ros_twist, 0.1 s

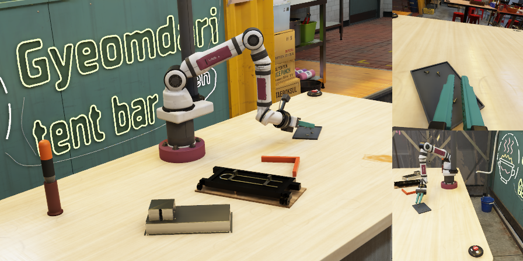R 244 442 43, 11 92 -37, 99 -10 5, 11. Camera 1545 -1274 748, -72 63 -31, 67 74 -7

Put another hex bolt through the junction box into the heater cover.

twist: {linear: {x: -0.011, y: 0.019, z: -0.041}, angular: {x: 0.02, y: 0.05, z: 0.00}}
gripper: {position: 0.011}
